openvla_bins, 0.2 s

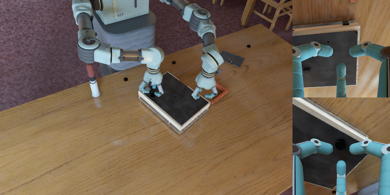R 33 -31 1201, -1 64 77, -68 -57 47, 34, tips 0 -25 132, 21 12 132, -21 12 132. L 278 -12 1169, -1 64 77, 92 31 -24, 34, tips 0 25 132, 22 -13 132, -22 -12 133. Base. Camera 1002, 1 -64 -77

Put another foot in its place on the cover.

128 122 121 128 128 128 60 128 128 128 128 128 128 128 128 128 128 128 128 128 128 128 61 128 128 128 128 128 128 128 128 128 128 128 128
